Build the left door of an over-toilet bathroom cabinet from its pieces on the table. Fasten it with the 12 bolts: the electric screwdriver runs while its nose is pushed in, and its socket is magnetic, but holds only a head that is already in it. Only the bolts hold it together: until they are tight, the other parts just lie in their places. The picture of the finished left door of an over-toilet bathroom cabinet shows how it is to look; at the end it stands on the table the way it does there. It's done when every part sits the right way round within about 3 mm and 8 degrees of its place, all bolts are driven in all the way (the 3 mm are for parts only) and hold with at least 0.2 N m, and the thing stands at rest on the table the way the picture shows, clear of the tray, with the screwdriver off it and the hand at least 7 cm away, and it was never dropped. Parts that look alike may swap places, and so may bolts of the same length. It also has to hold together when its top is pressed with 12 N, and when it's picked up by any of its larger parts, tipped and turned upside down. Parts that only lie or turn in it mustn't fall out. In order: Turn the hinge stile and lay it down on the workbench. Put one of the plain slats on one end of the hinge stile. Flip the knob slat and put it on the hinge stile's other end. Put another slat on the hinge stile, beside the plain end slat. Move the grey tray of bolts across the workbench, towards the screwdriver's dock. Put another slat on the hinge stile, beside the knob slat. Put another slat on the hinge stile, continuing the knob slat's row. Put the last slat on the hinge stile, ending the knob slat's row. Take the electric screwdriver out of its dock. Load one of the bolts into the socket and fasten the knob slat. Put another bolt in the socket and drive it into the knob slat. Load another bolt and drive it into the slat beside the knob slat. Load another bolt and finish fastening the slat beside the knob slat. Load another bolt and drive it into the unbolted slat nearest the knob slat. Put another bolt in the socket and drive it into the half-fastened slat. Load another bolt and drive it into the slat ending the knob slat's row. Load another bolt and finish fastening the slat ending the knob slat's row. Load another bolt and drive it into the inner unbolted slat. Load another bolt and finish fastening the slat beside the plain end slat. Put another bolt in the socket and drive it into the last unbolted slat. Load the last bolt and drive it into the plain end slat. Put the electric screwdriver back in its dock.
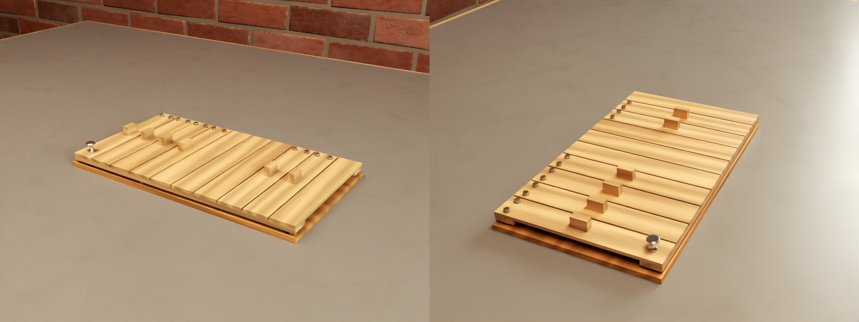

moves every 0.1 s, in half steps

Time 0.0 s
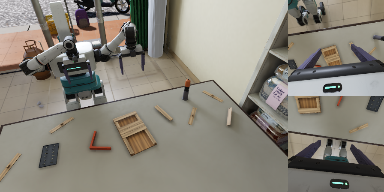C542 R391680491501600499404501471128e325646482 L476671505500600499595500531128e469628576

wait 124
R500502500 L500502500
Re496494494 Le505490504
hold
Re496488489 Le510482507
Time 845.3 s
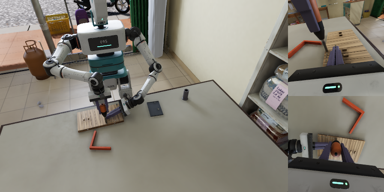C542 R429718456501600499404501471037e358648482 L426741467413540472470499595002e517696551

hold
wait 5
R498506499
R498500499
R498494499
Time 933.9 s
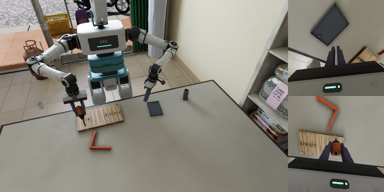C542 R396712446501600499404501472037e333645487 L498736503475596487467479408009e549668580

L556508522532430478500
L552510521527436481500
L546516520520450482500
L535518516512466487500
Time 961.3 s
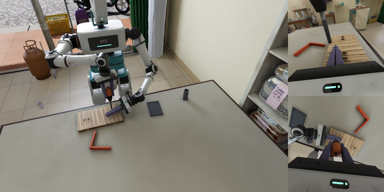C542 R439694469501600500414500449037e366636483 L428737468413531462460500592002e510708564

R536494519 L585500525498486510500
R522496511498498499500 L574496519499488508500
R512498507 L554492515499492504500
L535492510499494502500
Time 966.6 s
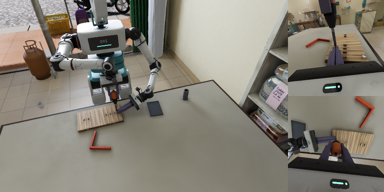C542 R446704472502600499403501477037e371640483 L446735473415526453451499587002e518707577

R496502500502534501500
R498502499502534501500
R501502498500534500500
R501500498499534502500
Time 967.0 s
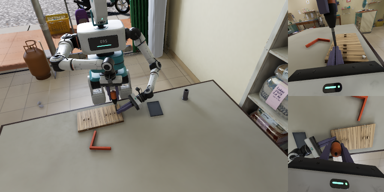C542 R446704472501600499400501500037e371640483 L446735473416526453451499587002e518707577

R503500499499534502500
R502500501500534500500
R501500503501534498500 L499500502499500502500
R499500504501534498500
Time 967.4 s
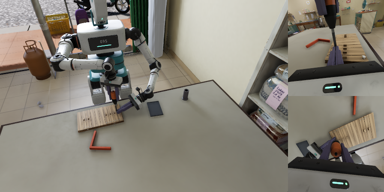C542 R446704472501600499404501529037e371640483 L446735473415525453451499587001e518707577

R499498504500534500500 L500500500
R499498502500534500500
R500498500502534501500
R500498500502534501500
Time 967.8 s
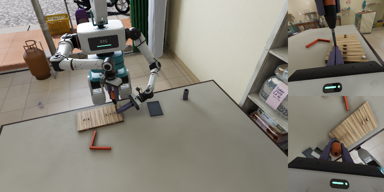C542 R446704472500600499415501553037e371640483 L446735473415525453451499587002e517708577

R502498501500524500500 L500500500
hold
hold
hold
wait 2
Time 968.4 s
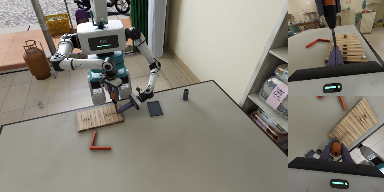C542 R446704472500600498419501559037e372640483 L446735473415525453451499587001e517708577

R500498500501498498500
R500498500501482498500
R500498500501464498500
R500498500500450500500
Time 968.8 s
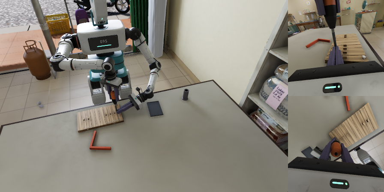C542 R446704472501600499410501543037e371640483 L446735473415525453451499587001e517708577

R500498500500442500500
R500498500500438500500
R500498500500440500500
R500498500500462500500
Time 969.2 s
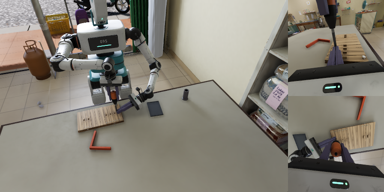C542 R446704472501600499400501500037e371640483 L446735473415525453451499587001e517708577

hold
hold
R500498500500500500500
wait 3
L500500500500500500514
L500500500500500500508
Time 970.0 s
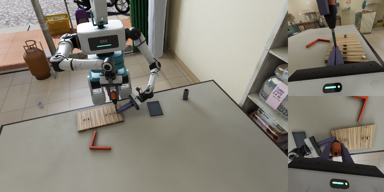C542 R446704472501600499400501498037e371641483 L446735473415525453451499587002e517708577

hold
hold
hold
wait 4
L503500503
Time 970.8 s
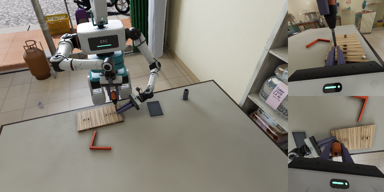C542 R446704472501600499400501498037e371641483 L446735473415525453451499587009e517708577

L509498506
R498496499 L519498512
R493494497500498500500 L529498518
R478496489500496500500 L543498526
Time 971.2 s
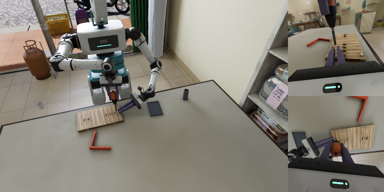C542 R445704472501600499400501498037e370640483 L450735475415525453451499587009e520707580

R462498481500496500500 L553498530
R445500471500492500500 L553498530
R431500464502490501500 L545498527
R420502457502490501500 L534498518
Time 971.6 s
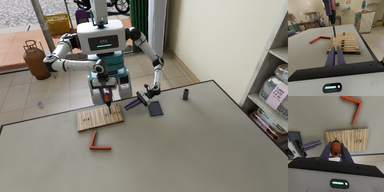C542 R434704466501600499400501492037e360641482 L461734482415525453451499587009e525704587

R419506455499488502500 L522498511
R418508457499488502500
R418508458500488500500
R418508458500488500500 L500500500
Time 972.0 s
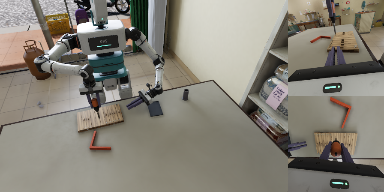C542 R416706456502600499401501483037e345642484 L464734483415525453451499587009e526703588

R417508460499488502500
R420508464499490502500
R427508467500490500500
R442508473500492500500
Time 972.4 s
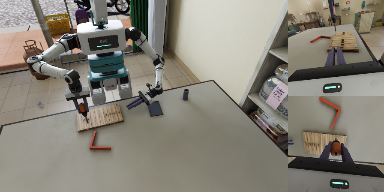C542 R398709448502600500403501474037e333644487 L464734483415525453451499587009e526703588

R456508480499494502500
R475510488499496502500
R490510494
R496506499
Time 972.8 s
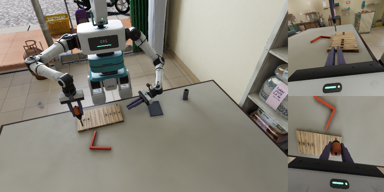C542 R392711445501600500404501471037e330645488 L464734483415525453451499587009e526703588

R500502500
hold
hold
R500498500
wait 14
R500500500
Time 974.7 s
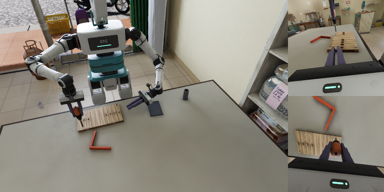C542 R392712445501600499404501471037e330645488 L464734483415525453451499587009e526703588

R500504500
R500506500e498496499
R500508500
R500506500
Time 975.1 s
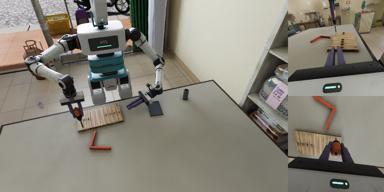C542 R392714445501600499404501471037e330645488 L464734483415525453451499587009e526704588

R500504500
R500504500
R500502500
hold
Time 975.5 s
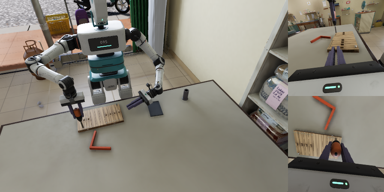C542 R392715445501600499404501471037e330645488 L464734483415525453451499587009e526704588

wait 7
L500500500500500500491
R500500500 L493498497501502498500
R500502500 L481498493
R500506500 L465498484500506496500
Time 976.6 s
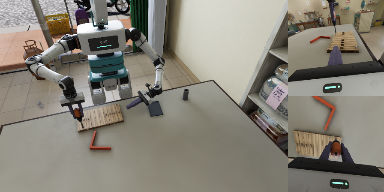C542 R392715445501600499404501471037e330646488 L462734482415525454452499588000e526704587

R502506501 L449496477500510496500
R500506500 L432494471502512494500
R500508500 L421494466503514493500
R499510502 L415494464503514493500
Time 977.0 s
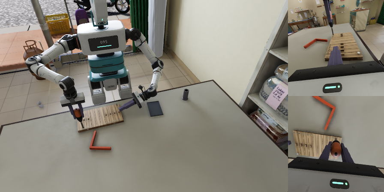C542 R392716445501600499404501471037e330646488 L448733476412529462460500592000e522705575

R499510502 L413496463503514493500
R500510500 L413494463503514493500
R500510500 L414492461503516493500
L415492460501516492500
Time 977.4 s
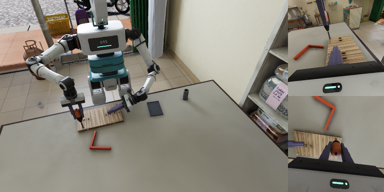C542 R392716445501600499404500472037e331646488 L429731468410535473472500596000e512704557

L415492460501514492500
L417494465502512494500
R500510500 L421498471502510494500
L430508476501508496500
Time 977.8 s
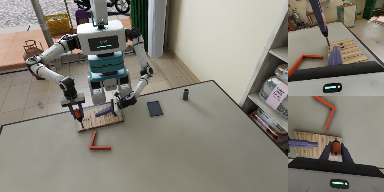C542 R392717445501600499404501471037e331646488 L410730460409539483482499598000e499699541

L435514480499504497500
L439520486
L444522489
L452526490500500500500
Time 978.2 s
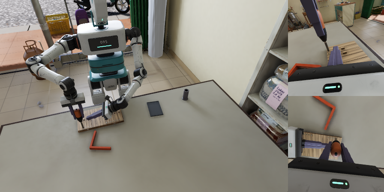C542 R392717445501600499404500471037e331646488 L397734457409540485484500599000e486697535

L459526490
R500510500 L470522494
L482518497
L493514497
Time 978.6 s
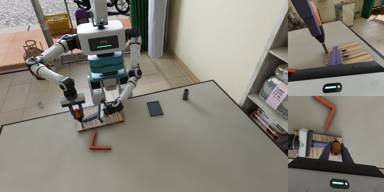C542 R392717445501600499404500471037e331646488 L390739456409540486484500599000e478695533

L497508497
hold
hold
R499510502
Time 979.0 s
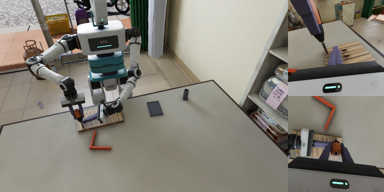C542 R392717445501600500404500471037e331646488 L389740456409540485484500599000e477695533

hold
R497510501
hold
hold
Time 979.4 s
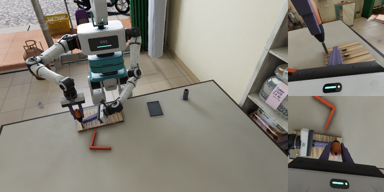C542 R392717445501600499404501471037e330647488 L389740456409540485484500599000e477695533

R500510500
hold
hold
hold
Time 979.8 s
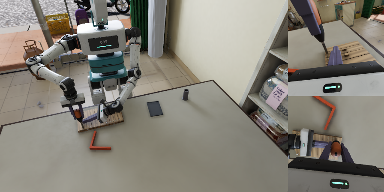C542 R392717445501600499404501471037e330647488 L389740456409540485484500599000e477695533

R500510500
hold
R499510502
hold
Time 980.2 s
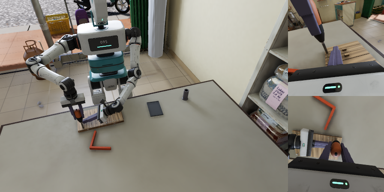C542 R392717445501600499404500471037e330647488 L389740456409540485484500599000e477695533

hold
hold
hold
hold
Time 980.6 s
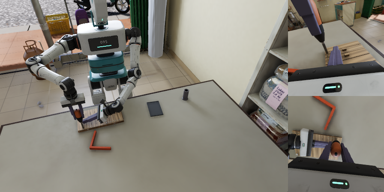C542 R392717445501600499404501471037e330647488 L389740456409540485484500599000e477695533

hold
L500502500
L498504499
L499508497
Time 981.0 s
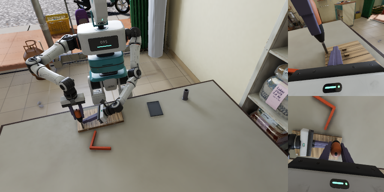C542 R392717445501600499404501471037e330647488 L389740456409540485484500599000e477695533

L501508498
L500508500
hold
L498504499
